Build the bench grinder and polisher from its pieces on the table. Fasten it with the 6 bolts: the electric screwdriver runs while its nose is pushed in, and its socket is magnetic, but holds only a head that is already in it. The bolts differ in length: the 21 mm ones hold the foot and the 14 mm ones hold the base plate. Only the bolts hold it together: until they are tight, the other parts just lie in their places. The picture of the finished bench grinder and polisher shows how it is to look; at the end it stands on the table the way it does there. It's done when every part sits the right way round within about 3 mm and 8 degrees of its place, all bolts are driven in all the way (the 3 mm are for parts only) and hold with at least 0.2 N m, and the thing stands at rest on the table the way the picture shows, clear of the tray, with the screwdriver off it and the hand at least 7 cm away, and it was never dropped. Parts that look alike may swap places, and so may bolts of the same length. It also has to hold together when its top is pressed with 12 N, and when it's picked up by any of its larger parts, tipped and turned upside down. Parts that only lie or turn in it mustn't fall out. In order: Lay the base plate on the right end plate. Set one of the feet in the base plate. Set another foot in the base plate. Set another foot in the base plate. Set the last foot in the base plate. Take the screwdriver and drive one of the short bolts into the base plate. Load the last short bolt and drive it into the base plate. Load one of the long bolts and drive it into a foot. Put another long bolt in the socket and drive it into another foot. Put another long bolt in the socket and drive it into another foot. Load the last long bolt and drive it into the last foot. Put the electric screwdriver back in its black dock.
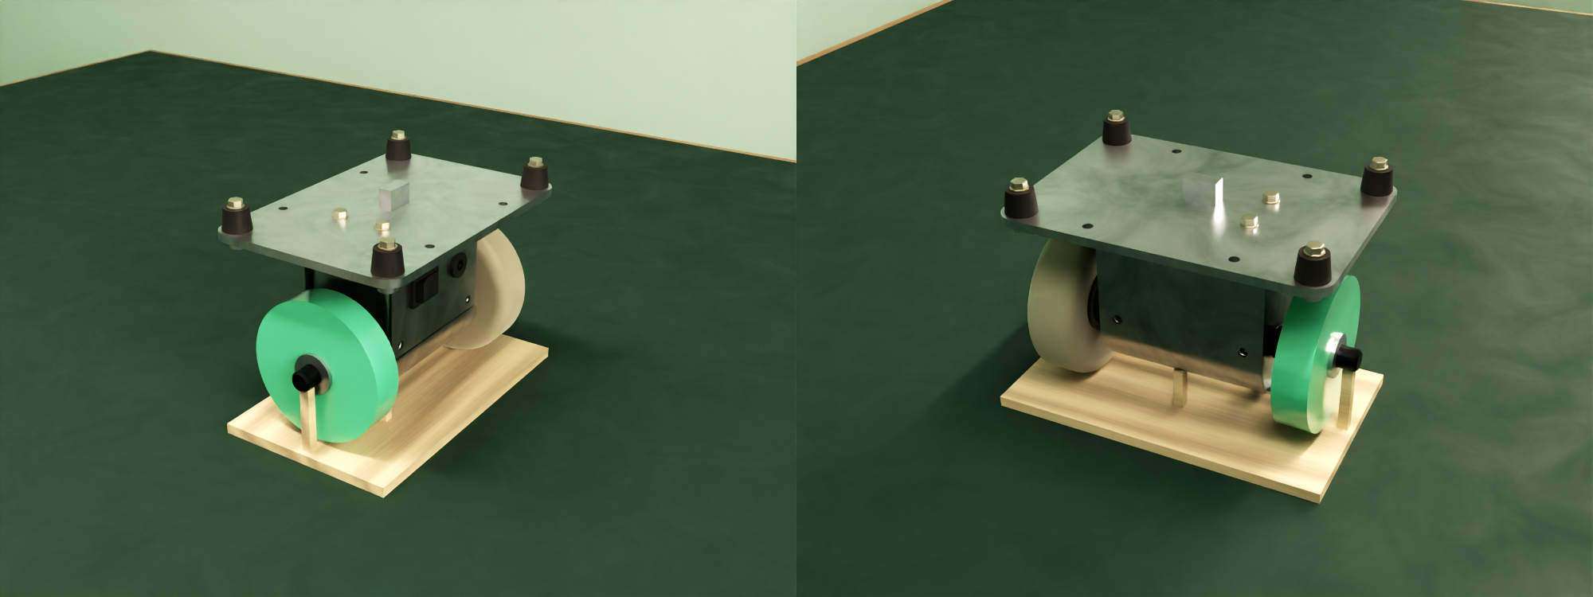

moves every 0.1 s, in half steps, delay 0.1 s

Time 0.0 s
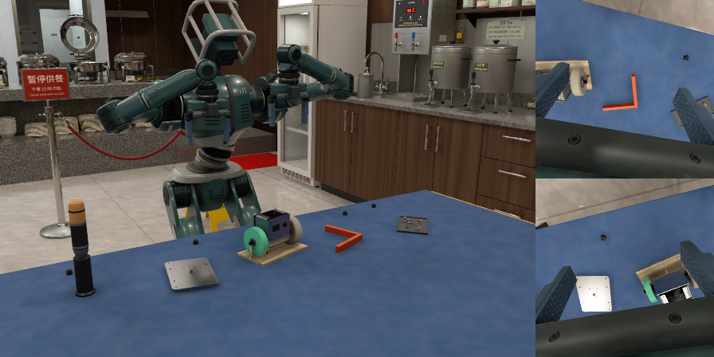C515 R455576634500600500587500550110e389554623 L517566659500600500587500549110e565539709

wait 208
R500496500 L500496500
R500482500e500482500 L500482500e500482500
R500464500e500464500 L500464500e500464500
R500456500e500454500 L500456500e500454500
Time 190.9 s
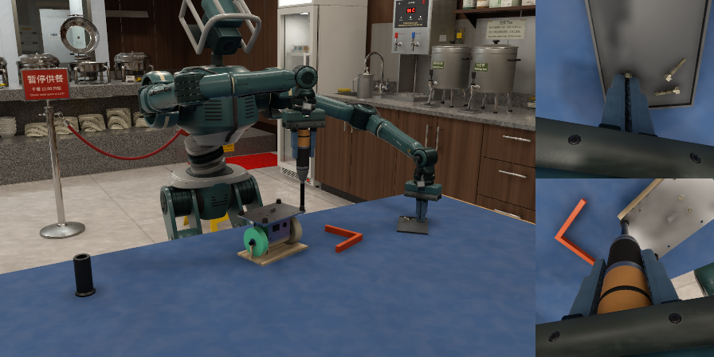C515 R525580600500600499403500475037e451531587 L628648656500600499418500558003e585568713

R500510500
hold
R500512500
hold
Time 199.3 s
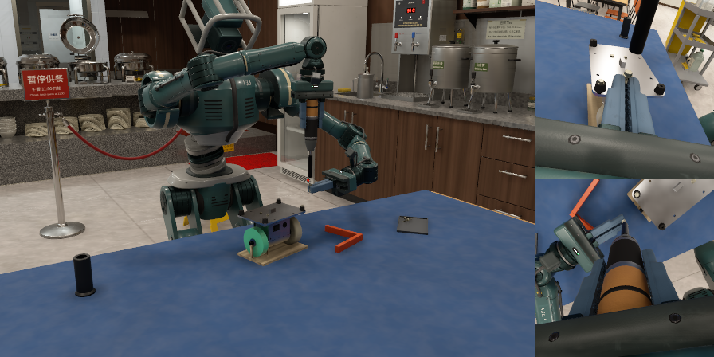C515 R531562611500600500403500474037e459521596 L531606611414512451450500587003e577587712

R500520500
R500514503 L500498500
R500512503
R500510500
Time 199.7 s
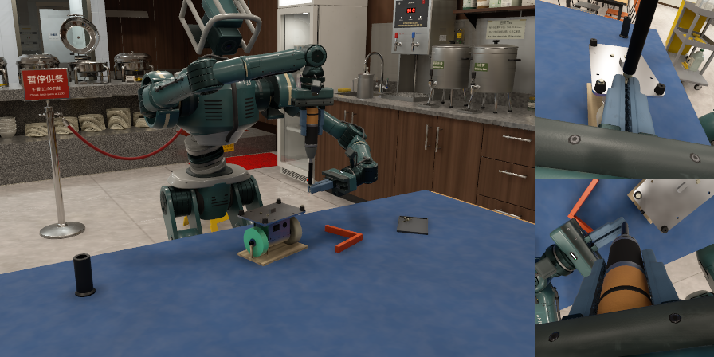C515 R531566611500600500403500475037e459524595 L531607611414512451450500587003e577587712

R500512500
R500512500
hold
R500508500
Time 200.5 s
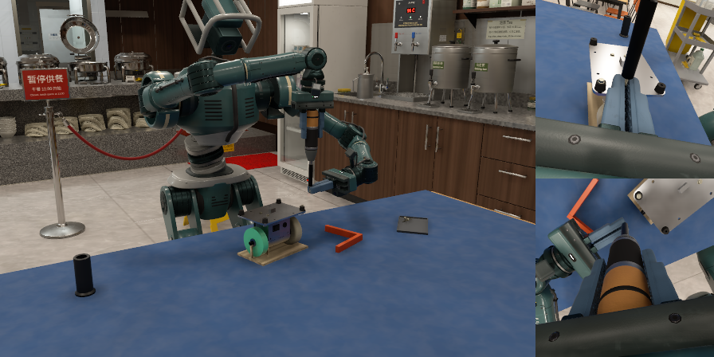C515 R532568611500600500403500474037e459525595 L531607611414513451451500587003e577587712

hold
hold
hold
hold
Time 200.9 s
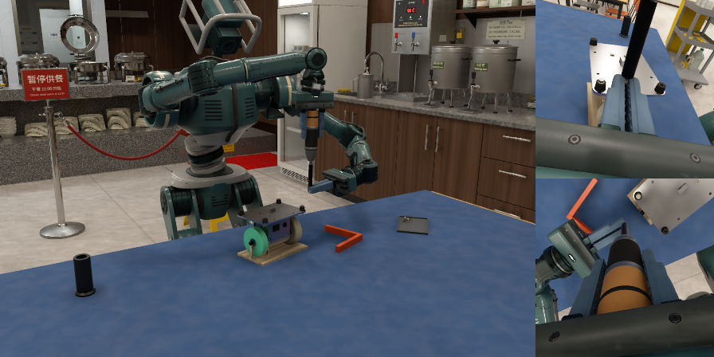C515 R532568611499600500403499474037e459525595 L531607611414513451451500587003e577587712

hold
hold
L499498501500500503514
L499498501500500503511
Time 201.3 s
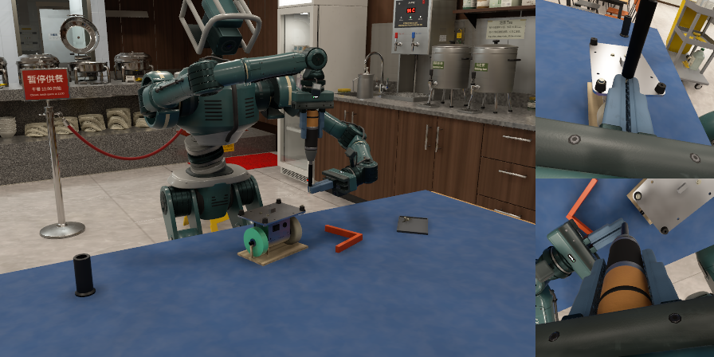C515 R531568611499600500403499474036e459525595 L531607611414513451450500587001e577587712

hold
hold
R500498500 L500502500500500500500
R500494500
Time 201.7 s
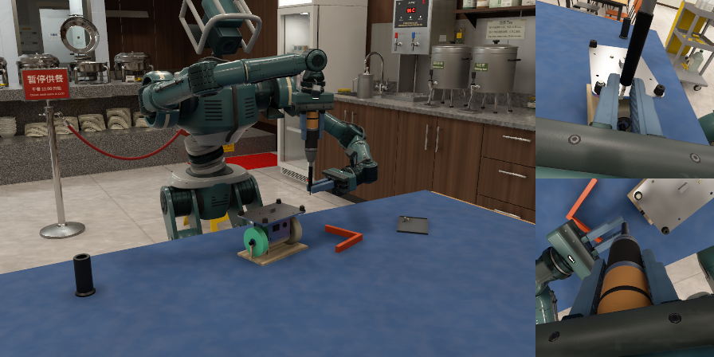C515 R532569611499600500403499475037e459525595 L531606611414512451450500587013e577587712

R500490500 L501502501
R499486501 L505502503
R494482503 L510500505
R486476502 L516498509506500500500
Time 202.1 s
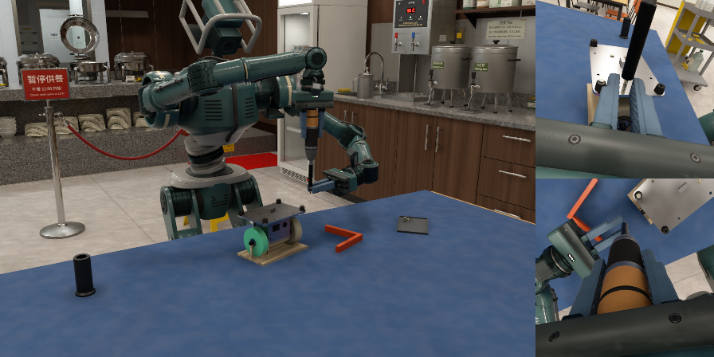C515 R531567611500600500403500475037e459525595 L531606611414512451451500587013e577587712

R476474506 L523498514511498501500
R460478512 L533500516520496501500
R445486517 L540504521531494505500
R432500517 L545508524542492505500
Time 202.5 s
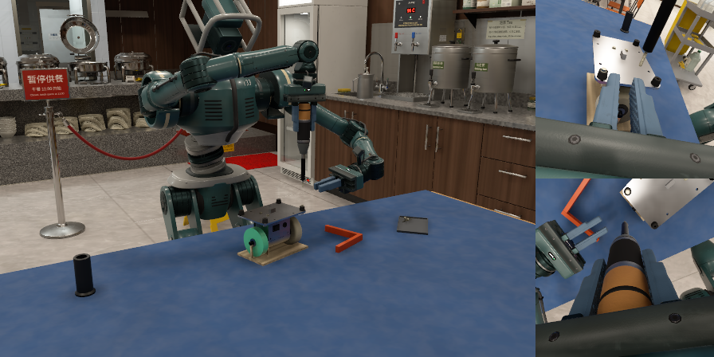C515 R524563613500600500403500475037e455522593 L537606614415517451449489585013e579584715

R431514519 L550510525552488504505
R441522515 L551512527558484505500
R457524512 L549514528558482505503
R473522506 L551516530558480505500
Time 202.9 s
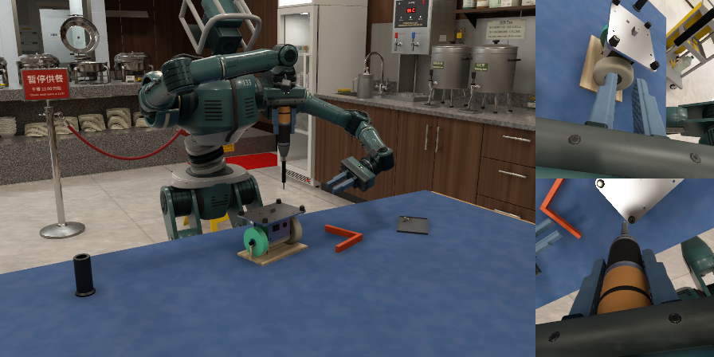C515 R511567616500600500403500475037e444523586 L548609620418532452442455568017e582575719

R486514502 L552514528556478506500
L551514527555474504500
R499498501 L552516526556472503500
L554518527555470502500
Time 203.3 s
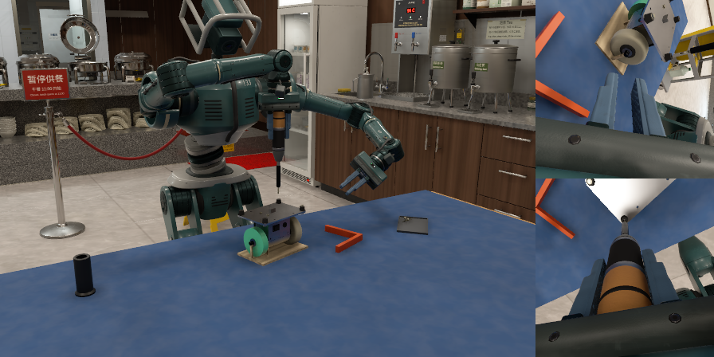C515 R508569617500600500403500475037e441525584 L559612627425549456436431532016e584568722

R500498500 L554520527552468501500
L554518527552466501500
L552516526549464501500
L551518527548462500500e504476504
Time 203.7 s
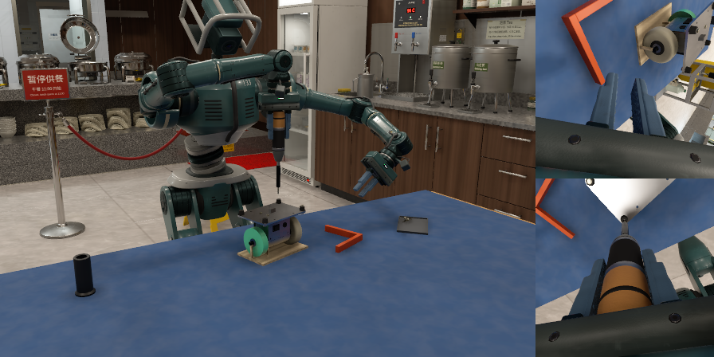C515 R508570617500600500403500475037e441525584 L571616633434565461435425486016e585563724

L552518528547460498500
L551518527545456497500
L551520527545456497500
L552522528543454497500
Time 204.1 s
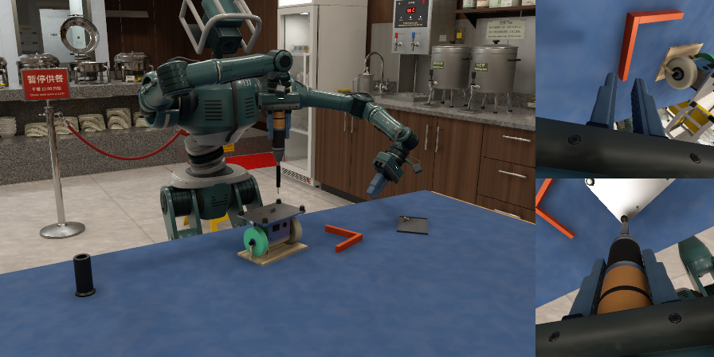C515 R508570617500600500403500475037e441525584 L583620639446578468447439442016e586559725

L552522526539452495500
L552520526537452494500
L554522524536450492500
L553524523535448491500
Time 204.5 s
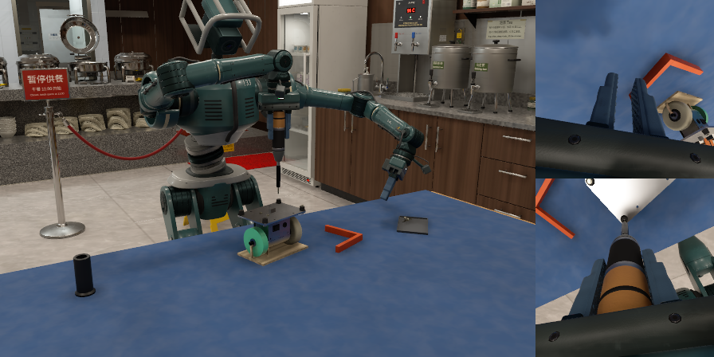C515 R508570617500600500403500475037e441525584 L594625645459588476472463411016e586558725

L550526523532448490500
L548528524529446487500
L548530524528446486500
L544530522523448487500
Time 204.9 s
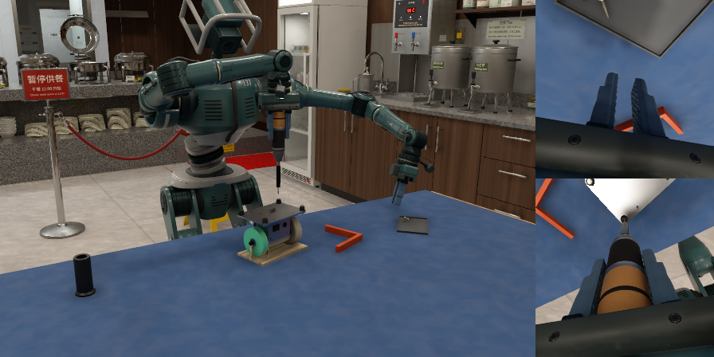C515 R508570617500600500403500475037e441525584 L605631650475596484509486401016e587557723

L537530520521450487500
L529530517516458488500
L521524511513468491500
L514518509507478493500
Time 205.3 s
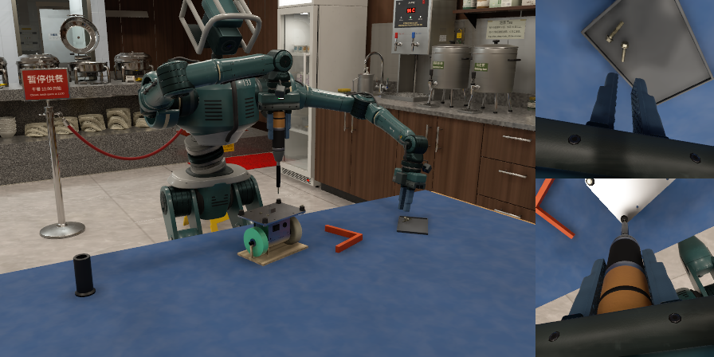C515 R508570617500600500403500475037e441525584 L613638654487599492542498409016e587559722

L508510506504486496500
L503504503
hold
hold
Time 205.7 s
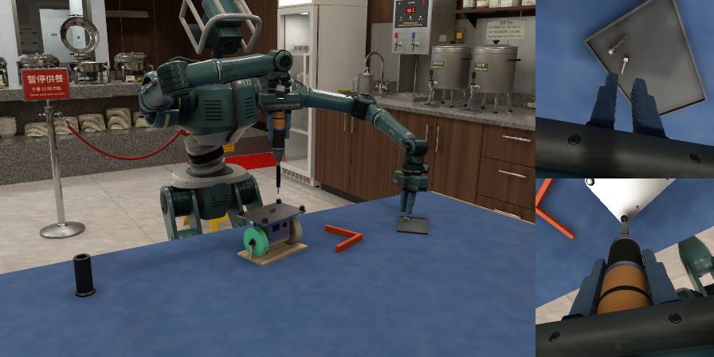C515 R508570617500600500403500475037e441525584 L615640655490599494550500413016e587559721

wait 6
L500502500500500500494
R500502500 L499506501
R499506501 L500514503
R500512503 L500522503
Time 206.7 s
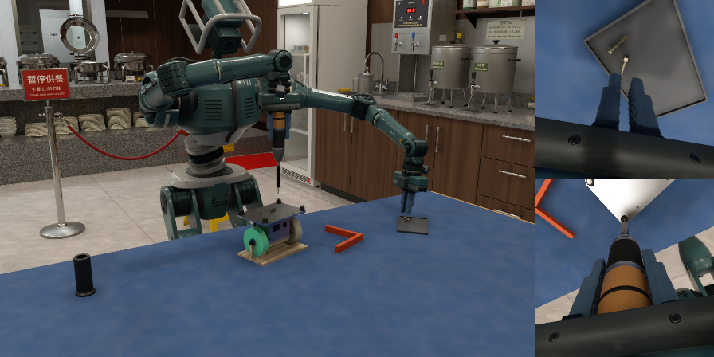C515 R508570617500600500403500475037e441525584 L614640655490599494550500413010e587560721

R501514501 L500526503
R503512500 L500524503
R503508500 L501518501
R500506500 L500510500
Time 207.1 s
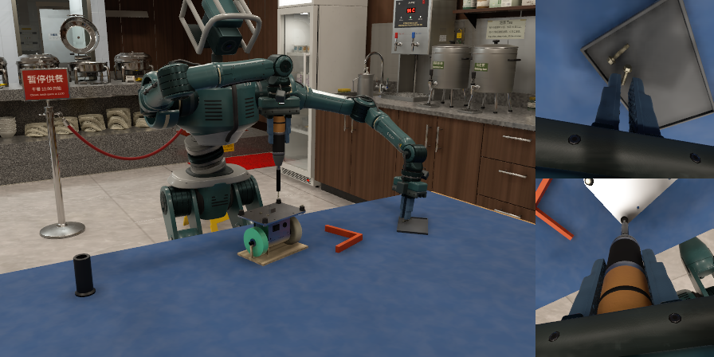C515 R508573617500600500403500475037e442526584 L614646656490599494550500413010e586561720

R500504500 L499506499
R500502500
R500500500
hold
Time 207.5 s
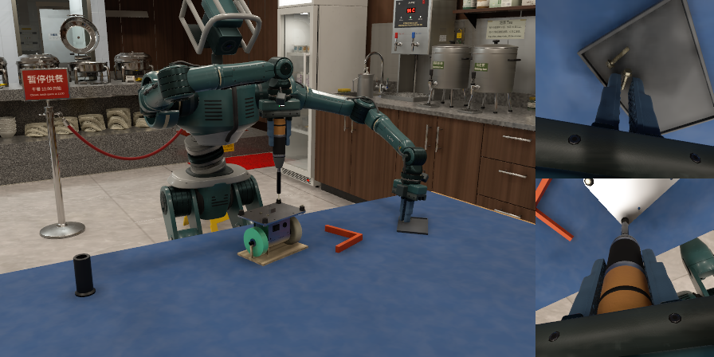C515 R509575617500600500403500475037e442527583 L614647656490599494550500413010e586562719

L500500500500500500497
hold
R500498500 L500500500500500500497
hold
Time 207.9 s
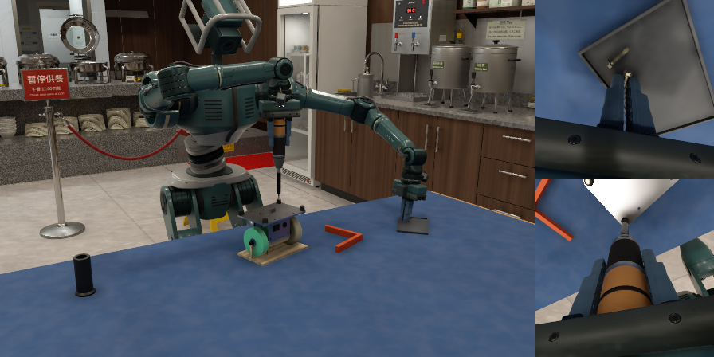C515 R509575617500600500403500475037e442527583 L614647656490599494550500413004e586562719

hold
hold
hold
L500500500500500500504
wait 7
R499502501
R499506501
